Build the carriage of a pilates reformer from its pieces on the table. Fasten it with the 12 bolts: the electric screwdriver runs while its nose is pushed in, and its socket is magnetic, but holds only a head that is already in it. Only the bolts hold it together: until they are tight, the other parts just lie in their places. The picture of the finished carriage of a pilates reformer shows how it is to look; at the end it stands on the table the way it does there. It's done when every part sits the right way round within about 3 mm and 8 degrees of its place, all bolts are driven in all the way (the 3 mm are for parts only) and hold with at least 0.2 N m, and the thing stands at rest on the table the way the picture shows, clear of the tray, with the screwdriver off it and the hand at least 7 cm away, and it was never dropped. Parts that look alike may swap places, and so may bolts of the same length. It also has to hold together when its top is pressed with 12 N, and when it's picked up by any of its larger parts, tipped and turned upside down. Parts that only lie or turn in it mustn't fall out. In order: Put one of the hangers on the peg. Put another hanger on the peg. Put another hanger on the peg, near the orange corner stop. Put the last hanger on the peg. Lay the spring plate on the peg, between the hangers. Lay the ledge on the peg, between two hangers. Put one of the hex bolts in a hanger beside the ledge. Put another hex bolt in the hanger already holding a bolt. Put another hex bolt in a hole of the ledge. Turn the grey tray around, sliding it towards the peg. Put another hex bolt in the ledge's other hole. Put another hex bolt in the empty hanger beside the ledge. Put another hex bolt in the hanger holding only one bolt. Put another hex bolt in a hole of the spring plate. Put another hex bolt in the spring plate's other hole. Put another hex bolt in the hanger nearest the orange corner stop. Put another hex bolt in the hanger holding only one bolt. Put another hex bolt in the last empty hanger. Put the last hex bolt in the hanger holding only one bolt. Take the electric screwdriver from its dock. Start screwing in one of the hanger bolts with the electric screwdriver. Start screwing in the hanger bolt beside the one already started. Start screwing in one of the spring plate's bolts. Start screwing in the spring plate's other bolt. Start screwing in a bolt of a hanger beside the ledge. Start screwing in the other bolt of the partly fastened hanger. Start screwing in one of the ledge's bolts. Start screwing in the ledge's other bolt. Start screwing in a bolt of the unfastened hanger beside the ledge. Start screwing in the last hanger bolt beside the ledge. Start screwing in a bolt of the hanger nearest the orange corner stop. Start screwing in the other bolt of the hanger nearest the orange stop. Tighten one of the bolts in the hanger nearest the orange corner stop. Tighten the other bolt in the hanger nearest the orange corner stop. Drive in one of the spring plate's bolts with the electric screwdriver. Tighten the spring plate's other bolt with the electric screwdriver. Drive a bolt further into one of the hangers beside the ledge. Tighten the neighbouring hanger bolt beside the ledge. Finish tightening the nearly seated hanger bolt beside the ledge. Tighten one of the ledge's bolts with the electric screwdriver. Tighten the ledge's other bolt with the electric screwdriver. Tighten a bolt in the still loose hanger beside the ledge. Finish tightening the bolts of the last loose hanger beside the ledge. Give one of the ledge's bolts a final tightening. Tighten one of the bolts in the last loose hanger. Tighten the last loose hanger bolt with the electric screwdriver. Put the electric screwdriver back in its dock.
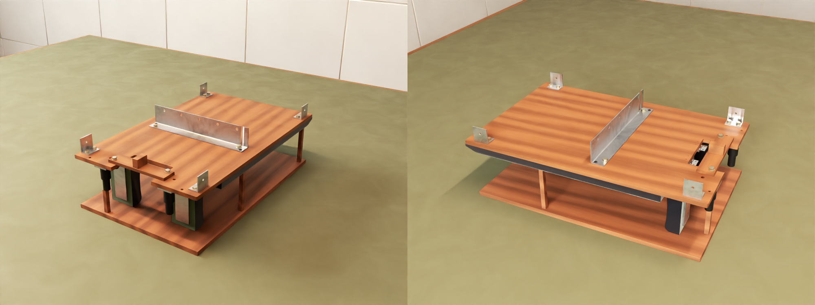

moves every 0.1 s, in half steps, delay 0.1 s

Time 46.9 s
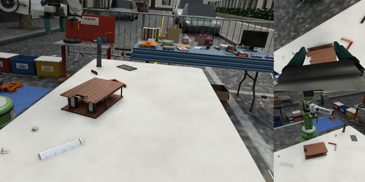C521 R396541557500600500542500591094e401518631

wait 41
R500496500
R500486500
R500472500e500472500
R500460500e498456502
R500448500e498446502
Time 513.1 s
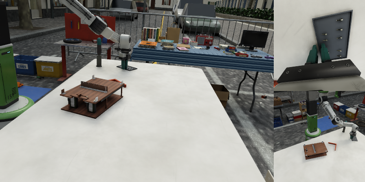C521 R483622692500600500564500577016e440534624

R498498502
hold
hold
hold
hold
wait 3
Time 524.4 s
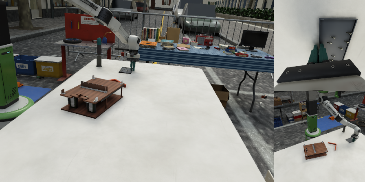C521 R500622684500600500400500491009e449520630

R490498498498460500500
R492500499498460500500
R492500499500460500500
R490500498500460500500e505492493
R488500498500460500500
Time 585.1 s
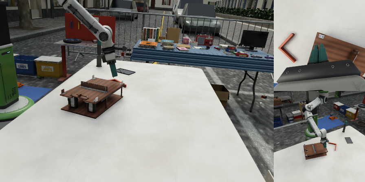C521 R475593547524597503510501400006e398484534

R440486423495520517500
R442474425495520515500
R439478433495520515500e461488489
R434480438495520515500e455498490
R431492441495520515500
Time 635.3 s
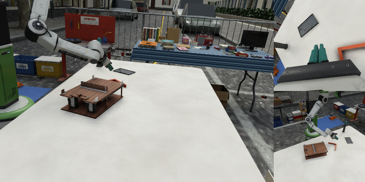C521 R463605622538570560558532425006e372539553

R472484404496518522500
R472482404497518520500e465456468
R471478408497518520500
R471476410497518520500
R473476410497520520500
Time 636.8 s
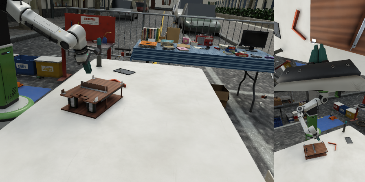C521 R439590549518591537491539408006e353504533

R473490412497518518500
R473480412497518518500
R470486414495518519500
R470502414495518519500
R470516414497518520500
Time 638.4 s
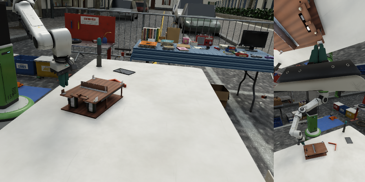C521 R422591497493596527446519418006e370499531

hold
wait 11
R500504500
R500508500
R500510500
R500510500
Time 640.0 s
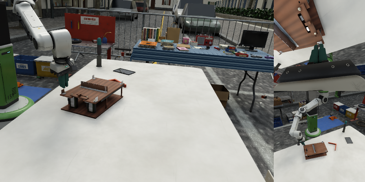C521 R422593497493596527446519418006e371500531

R500510500
R500510500
R500510502
R500510502
R500510500
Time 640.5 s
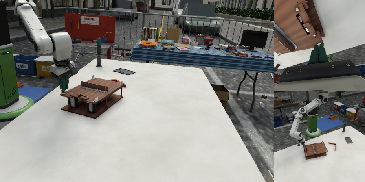C521 R422595497493596528446519418006e372502532

R500508500
R500508500
R500510500
R500510500
R500510500
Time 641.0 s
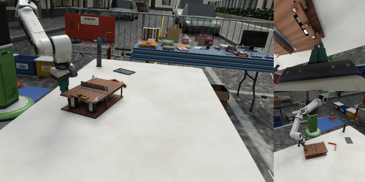C521 R422598497493596528446519418006e373504532

R500510500
R500510500
R500506500498500500500
R500504500
R498504500
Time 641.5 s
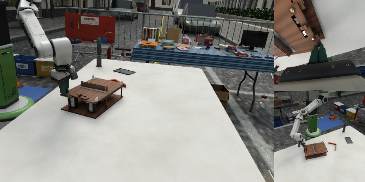C521 R422601497493596527446519418006e374506533

hold
R500502500
R500504500
R500504500
R500504500
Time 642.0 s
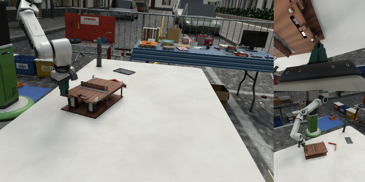C521 R422602497493596527446519418006e374506533

hold
hold
hold
hold
hold
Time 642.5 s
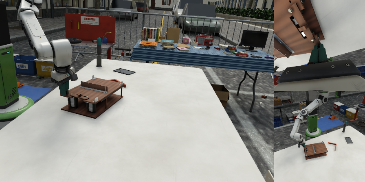C521 R422602497493596527446519418006e375507533

hold
hold
R500498500
hold
hold
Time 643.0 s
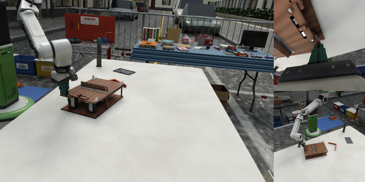C521 R422602497493596527446519418006e375507533

hold
R500500500497500504500
R500500500494500509500
R500500502494500511500
R500500500494500509500
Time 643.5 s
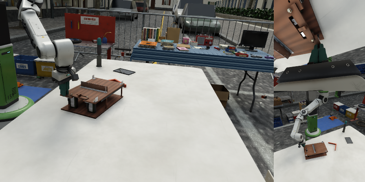C521 R422602497489596524445514418006e376506533

R500500500492500509500
R502498500495500507500
hold
R500500500
hold
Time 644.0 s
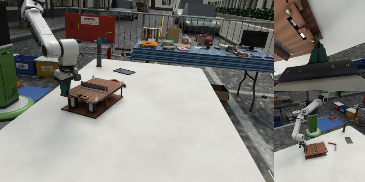C521 R422602497483596521444508417006e378504533

hold
hold
hold
hold
hold
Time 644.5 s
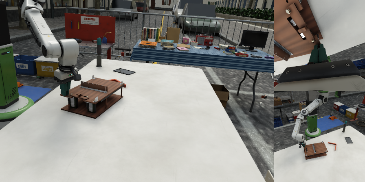C521 R422602497483596521444508417006e379504533

hold
hold
R500500502
R500500502500500500515
R500498502500500500506
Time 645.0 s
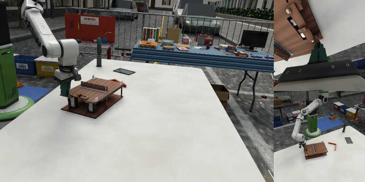C521 R422602497483596521444508417006e378504533

hold
hold
hold
R498496500
R500490500500500500528
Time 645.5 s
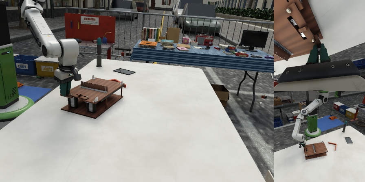C521 R422602498483596521444508417012e378504533

R500480500
R502472500
R502466498
R502466498
R500472498
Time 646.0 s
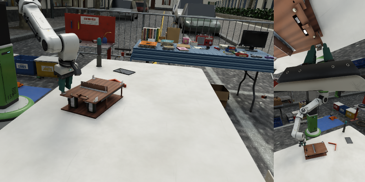C521 R422596497483596521444508417026e376500532

R500482500
R500492500
hold
hold
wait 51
R503498507500498498503
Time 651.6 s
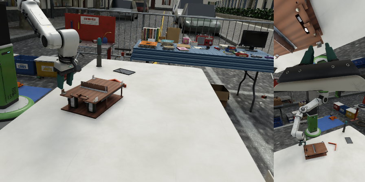C521 R422592497483596521444508417040e375497531

R507494519501494494500
R512492537502488490500
R518492560505480485500
R522494581508474479495
R526492594508470475500
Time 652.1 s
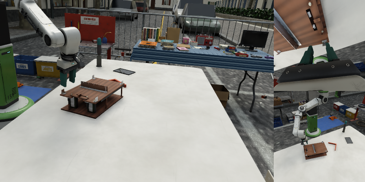C521 R425591505488597521453513413043e369495530

R528488598507470473500
R530484599507470473505
R530484597509472473500
R531494593508474475500
R529508590506476475500
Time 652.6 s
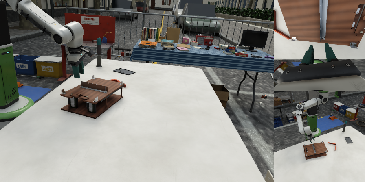C521 R433588531506596526484527405038e357494530

R527520590506478475500
R525520592506480475500
R527506592506480475500
R531492593506480475500
R529482590506480475500
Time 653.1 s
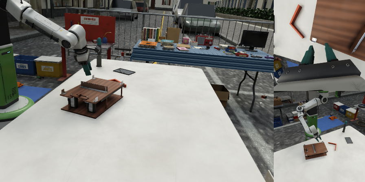C521 R441591556522592534510532406038e353503533

R527486590506482475500
R527504588504484474500e497548520
R527524588504486476500
R527534588504488476500
R528540586504488478500
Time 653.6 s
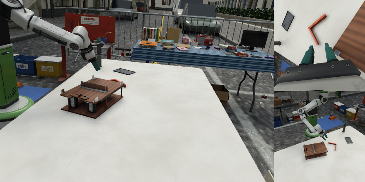C521 R448590578535584542531531410038e352514537

R527540588504488478500
R527540588504490478500e512568539
R526536586504492476500
R525530588502492478500
R527520592502492478500
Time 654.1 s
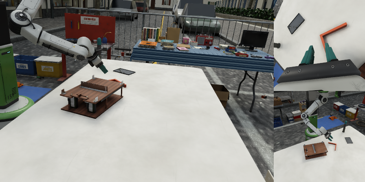C521 R456602604548573549548525416038e356531547

R528514598502494478500e518554546
R526510598502496478500
R525510600501496480500
R527510600501496480500e518554560
R528508598501498482500
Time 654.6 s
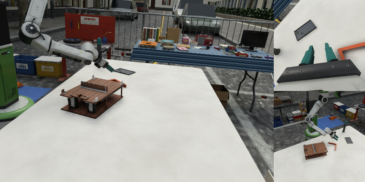C521 R464606630558561553557516419038e362545558

R526508596499498484500
R526510594499500484500
R528510594498500486500
R527510592498500487500e509544589
R523506587498502487500
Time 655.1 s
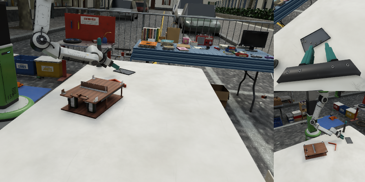C521 R471609653566552554560507420038e366559579

R520504574498502489500
R517504554499500494500
R510506534
R504504515500500498500
hold
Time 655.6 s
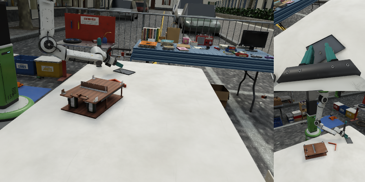C521 R477611674570547553560501420038e369566596

R500498498
R500498500
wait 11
R500500500500500500472
R498504502500494500500
R497508504500484500500e531490471
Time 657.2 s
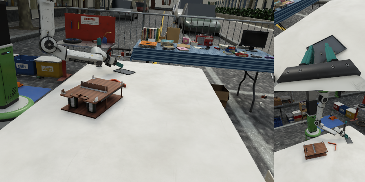C521 R477611674571546553560500420038e369566596

R499510504500484500500
R502508502
R500508500
R500510500
R500510500
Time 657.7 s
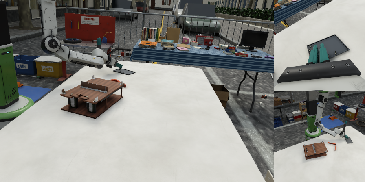C521 R477613675566546559567500425010e376564591

R500512502
R500512500
R500510500
R500510498
R500510500
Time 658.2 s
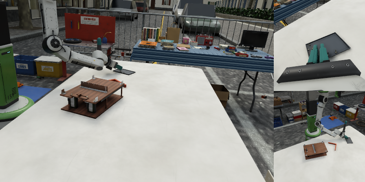C521 R477617675566546559567500425010e379563589

R500508500
R500506500
R500504500
R500504500
R500504500
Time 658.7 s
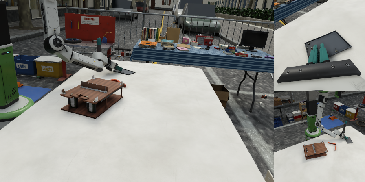C521 R477619675566546559566500425010e381562588

R500504500
R500504500
R500500500
hold
hold
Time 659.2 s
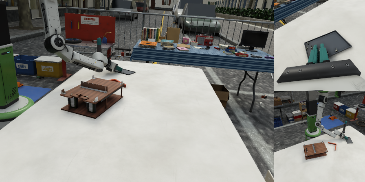C521 R477619675566546559566500425010e383561587

hold
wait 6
R500498500
R500496500498500502490
hold
R500498502500500500500
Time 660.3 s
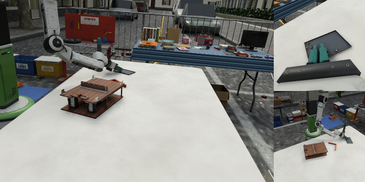C521 R477619675566547559566500425010e381562589

hold
hold
hold
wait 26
R500498500
R500492500
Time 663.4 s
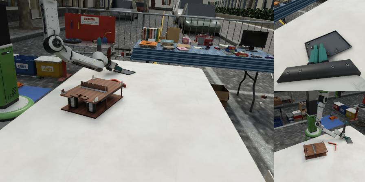C521 R477619675566547559567500425006e380563589

R498480498
R499468492502502502500
R498462479503506509500
R491464458503510517500
R485470436504514525500
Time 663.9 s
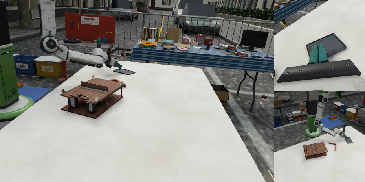C521 R477612671566549557564504423006e373564592

R479480421507518532500
R475486410508522534500e460490473
R474488402508524536500
R477488401508526536500
R476486403508526536500e471490483
